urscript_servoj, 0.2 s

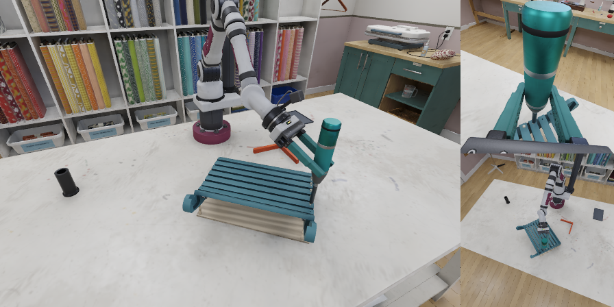R joints 5 35 103 114 34 31, 605 48 221, 82 34 -46, 38 -92 0, 38. Camera 926 -336 564, -75 35 -56, 42 91 0
servoj([0.0850, 0.6057, 1.7918, 1.9925, 0.5875, 0.5496])
rq_move(133)

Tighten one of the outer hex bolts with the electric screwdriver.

servoj([0.0860, 0.6101, 1.7909, 1.9932, 0.5913, 0.5458])
rq_move(255)
